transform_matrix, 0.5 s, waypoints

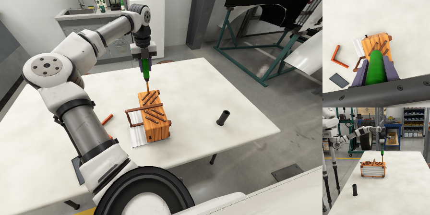R 804 -98 325, 0 0 -100, -2 -100 0, 33. Base. Head -16 49. Camera 244 -21 668, 63 -18 -76, -27 -96 0
matrix: 1.000 -0.018 0.004 0.804 -0.018 -1.000 -0.002 -0.098 0.004 0.002 -1.000 0.325; gripper: 0.033
base: 0.000 0.000 0.000
head: -0.277 0.857

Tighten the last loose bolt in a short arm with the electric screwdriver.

matrix: 1.000 -0.019 -0.002 0.804 -0.019 -1.000 -0.001 -0.097 -0.002 0.001 -1.000 0.318; gripper: 0.022
head: -0.276 0.857
